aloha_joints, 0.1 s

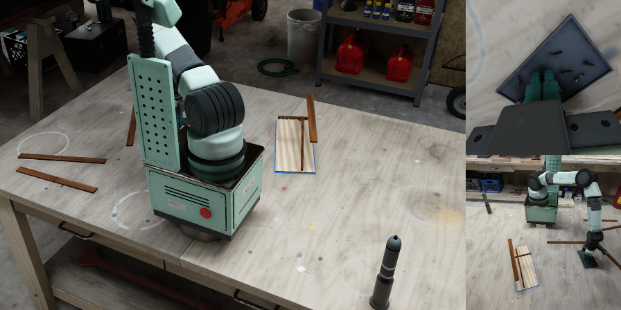R joints -60 67 -23 87 42 34 123, 383 348 17, 1 2 -100, -94 33 0, 6. Camera -927 -554 1003, 72 37 -58, 45 -89 -1
[-1.039, 1.168, -0.399, 1.521, 0.728, 0.585, 2.152, 0.07]

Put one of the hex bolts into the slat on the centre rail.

[-1.031, 1.127, -0.394, 1.553, 0.717, 0.587, 2.118, 0.00]
